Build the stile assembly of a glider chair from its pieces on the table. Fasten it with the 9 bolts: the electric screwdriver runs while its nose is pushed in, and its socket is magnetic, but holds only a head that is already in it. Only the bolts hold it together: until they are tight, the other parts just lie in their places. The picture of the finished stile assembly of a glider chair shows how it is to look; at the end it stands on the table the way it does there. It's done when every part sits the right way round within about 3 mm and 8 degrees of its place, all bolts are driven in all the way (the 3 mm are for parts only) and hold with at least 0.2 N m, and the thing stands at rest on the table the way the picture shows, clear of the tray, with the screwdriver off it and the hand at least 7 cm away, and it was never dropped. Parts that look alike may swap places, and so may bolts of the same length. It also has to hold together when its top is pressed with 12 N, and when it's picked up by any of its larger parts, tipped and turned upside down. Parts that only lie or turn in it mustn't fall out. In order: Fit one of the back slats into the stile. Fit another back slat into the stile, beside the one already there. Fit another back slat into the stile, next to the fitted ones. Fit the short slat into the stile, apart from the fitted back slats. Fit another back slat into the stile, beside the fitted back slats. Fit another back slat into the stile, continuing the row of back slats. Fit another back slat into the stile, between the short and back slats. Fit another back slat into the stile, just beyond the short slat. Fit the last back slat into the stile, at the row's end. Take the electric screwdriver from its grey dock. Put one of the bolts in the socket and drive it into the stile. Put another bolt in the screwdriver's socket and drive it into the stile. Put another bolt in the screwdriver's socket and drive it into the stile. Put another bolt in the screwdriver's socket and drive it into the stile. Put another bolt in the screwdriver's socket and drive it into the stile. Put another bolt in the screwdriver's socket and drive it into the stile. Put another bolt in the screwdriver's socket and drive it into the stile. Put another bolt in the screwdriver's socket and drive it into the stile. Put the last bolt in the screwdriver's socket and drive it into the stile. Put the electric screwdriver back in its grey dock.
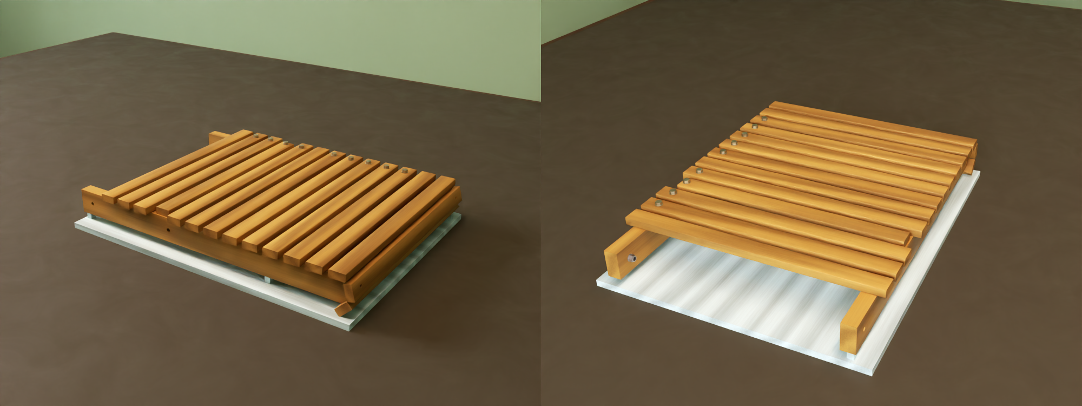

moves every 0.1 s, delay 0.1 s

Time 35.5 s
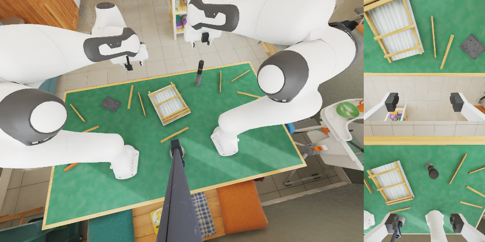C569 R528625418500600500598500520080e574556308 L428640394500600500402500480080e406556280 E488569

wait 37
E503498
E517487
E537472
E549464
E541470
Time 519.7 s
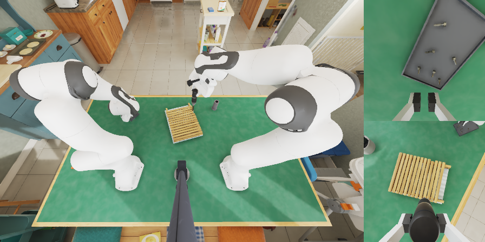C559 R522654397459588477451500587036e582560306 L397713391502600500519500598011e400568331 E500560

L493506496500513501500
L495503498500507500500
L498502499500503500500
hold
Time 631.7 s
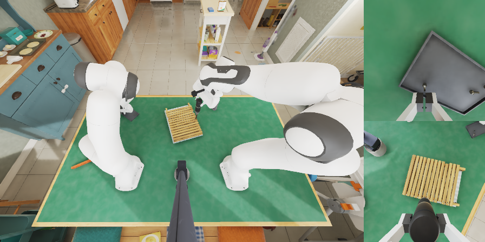C559 R528655377459589478451499587036e587558287 L374719400500600500600500493003e429584348 E500560

R501503500 L501502502
R501502500 L500501503
R500502500 L500500505
R500501500 L500500505
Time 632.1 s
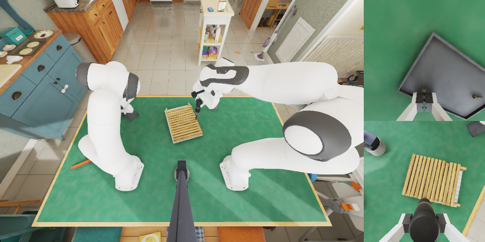C559 R528657377459589478451499587036e586558288 L374721400500600500600500493003e429585349 E500560

R500501500 L501500505
R500501501 L501500505500500500506
L501500505
L500500503
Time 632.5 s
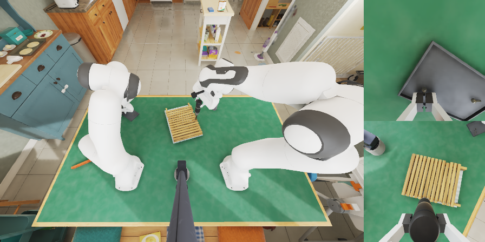C559 R528658377459589478451499587036e586558288 L374721402500600500600500493003e430586350 E500560

hold
L500500499
L500499498
L500500498
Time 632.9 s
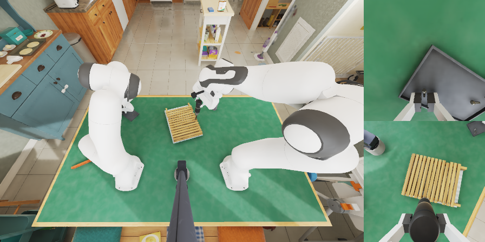C559 R528658377459589478451499587036e586558289 L374721403500600500600500493008e430586350 E500560

L500501499
L500502499
L500502499
L500502500
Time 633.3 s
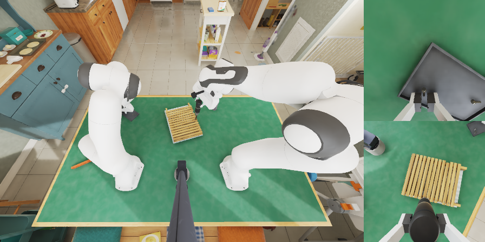C559 R528658377459589478451499587036e586558288 L374722403500600500600500493008e430586350 E500560

L500502500
hold
L500501500
L500501500
L500502500
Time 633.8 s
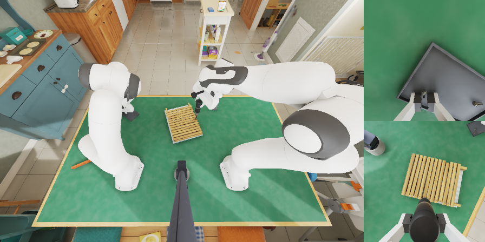C559 R528658377459589478451499587036e586558289 L374722402500600500600500493009e430586351 E500560

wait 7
R500500500 L500501500
hold
R500500500 L500500500
R501500500
L500499500
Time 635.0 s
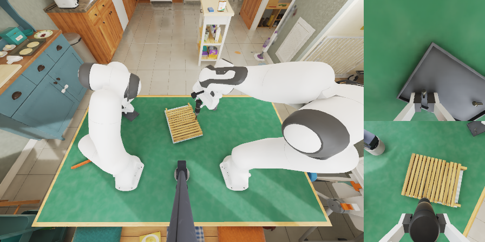C559 R528658377459589478451499587036e586558289 L374722402500600500600500493008e430586350 E500560

hold
hold
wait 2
L500500500500500500491
R500499500
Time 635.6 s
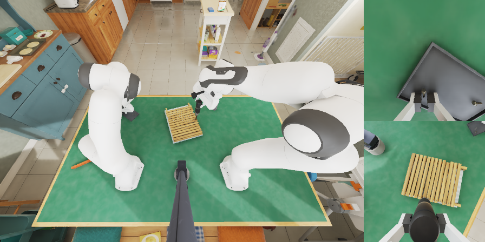C559 R528658377459589478451499587036e586558289 L374722402500600500600500493008e430586350 E500560

R499499500
hold
hold
R500500500
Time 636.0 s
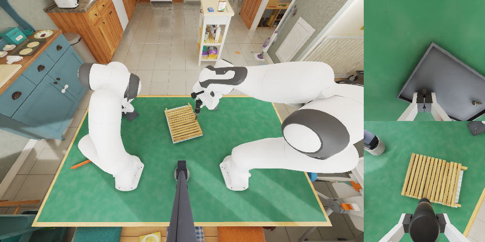C559 R528658377460589478451499587036e586558289 L374722402500600500600500493002e430586350 E500560

hold
R500500500
hold
R501500501
R502500501
